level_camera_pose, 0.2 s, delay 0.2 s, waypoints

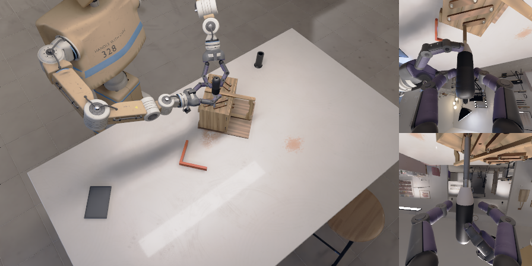R 70 1090 929, 87 19 47, -47 0 88, 50, tips 0 -34 146, 0 33 146. L 75 1052 934, 10 78 -61, 98 1 18, 28, tips 0 22 145, 0 -23 146. Base. Camera 2135, 0 84 55, 100 0 0
R518773482587519547453500588050t500500500i500500500 L519763484510578439598501518028t500500500i500500500 B500500500

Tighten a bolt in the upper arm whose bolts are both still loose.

R518774482587519546453499588051t500499500 L519765484509579439599502517013t500473488i500541478 B500499500
